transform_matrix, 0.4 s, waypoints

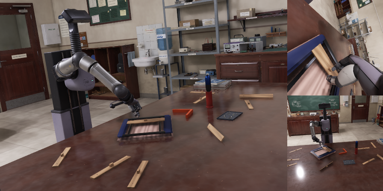R 564 -73 76, 28 20 -94, -43 90 6, 8, tips 13 25 104, 13 54 106, 6 36 61, -8 34 55. Base. Camera 1625 -1333 526, -61 77 -20, 79 60 -11
matrix: -0.858 -0.431 0.281 0.564 -0.388 0.901 0.196 -0.073 -0.337 0.059 -0.940 0.076; gripper: 0.008; thumb: 0.013 0.025 0.104; index: 0.013 0.054 0.106; middle: 0.006 0.036 0.061; ring: -0.008 0.034 0.055
base: 0.000 0.000 0.000

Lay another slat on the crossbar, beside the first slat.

matrix: -0.940 0.056 0.335 0.531 0.069 0.997 0.028 -0.232 -0.333 0.049 -0.942 0.076; thumb: 0.013 0.024 0.104; index: 0.012 0.055 0.106; middle: 0.006 0.037 0.062
